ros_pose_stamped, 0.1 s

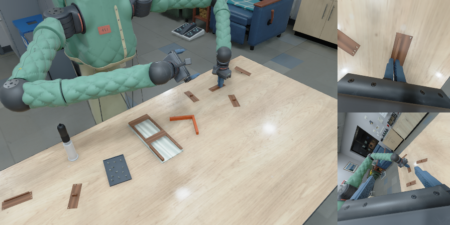R 705 71 1137, -25 93 -26, 78 3 -63, 110. L 565 469 777, 0 0 -100, -100 4 0, 5. Base. Camera 1422 -591 1693, -61 46 -65, 62 78 -2
right_pose: {position: {x: 0.7054, y: 0.0711, z: 1.1371}, orientation: {x: -0.672, y: -0.424, z: -0.179, w: 0.580}}
right_gripper: {position: 0.1100}
left_pose: {position: {x: 0.5654, y: 0.4685, z: 0.7765}, orientation: {x: -0.692, y: 0.722, z: 0.000, w: 0.003}}
left_gripper: {position: 0.0045}
base: {forward: 0.0000, left: 0.0000, turn_left: 0.000}

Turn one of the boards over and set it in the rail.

right_pose: {position: {x: 0.7062, y: 0.0773, z: 1.1260}, orientation: {x: -0.676, y: -0.442, z: -0.182, w: 0.561}}
left_pose: {position: {x: 0.5651, y: 0.4685, z: 0.7756}, orientation: {x: -0.691, y: 0.723, z: 0.001, w: 0.002}}
left_gripper: {position: 0.0000}
base: {forward: -0.0001, left: 0.0000, turn_left: 0.000}
